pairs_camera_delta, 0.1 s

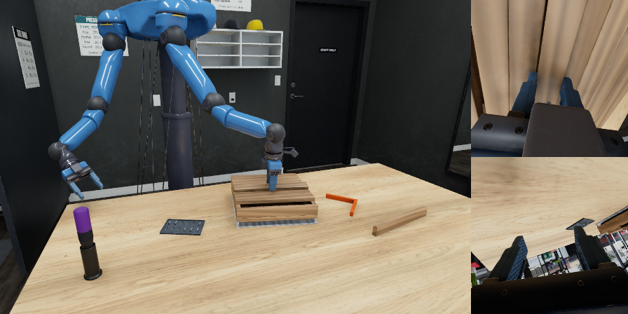R -583 135 1121, 68 72 -16, 62 -45 64, 70. L 146 111 1134, -1 89 46, -8 -46 88, 37. Base. Camera 1317, -1 -95 -30

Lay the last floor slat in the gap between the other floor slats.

R: position x=+0 y=+0 z=+0 | L: position x=+0 y=+2 z=-1 rotation rx=-2.9 ry=+0.1 rz=-0.3 grip=-37 | base forward=+0 left=+0 turn_left=+0.0
